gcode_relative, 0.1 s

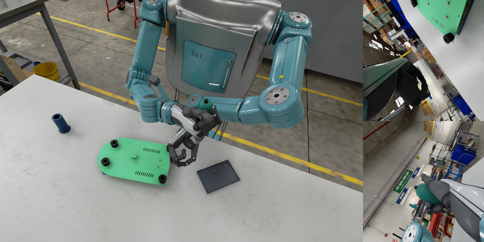R 467 133 1182, -45 79 43, 87 49 0, 0, tips 64 97 78, 21 30 75, 5 29 61. L 514 75 933, 74 64 -21, -65 76 0, 0, tips 18 -38 106, 19 -51 108, 7 -44 70. Base. Camera 790 129 1490, -61 -19 -77, -38 92 7

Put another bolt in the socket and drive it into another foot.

T1 G91 G1 X-0.9 Y-3.9 Z-3.2 A-0.1 B-0.2 C2.3 S0.0
T2 G91 G1 X0.0 Y0.0 Z0.0 A0.6 B0.2 C0.0 S0.0
